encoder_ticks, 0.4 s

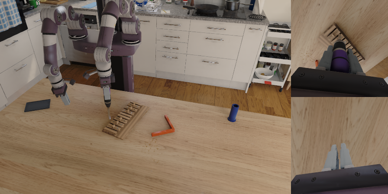R joints -7 57 12 88 22 26 57, 475 -97 84, -6 16 -99, 94 35 0, 11. L joints 0 39 19 77 0 45 113, 530 192 220, 0 0 -100, -91 -40 0, 35. Torso joints 770. Base. Camera 1397 602 876, -79 -19 -58, -23 97 0
1964,2698,2189,3051,2302,2346,2694,11,2052,2487,2269,2925,2052,2560,3337,35,770,0,0,2048

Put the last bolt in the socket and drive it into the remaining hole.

1964,2698,2189,3051,2303,2346,2693,11,2054,2488,2270,2924,2052,2558,3334,26,770,0,0,2048
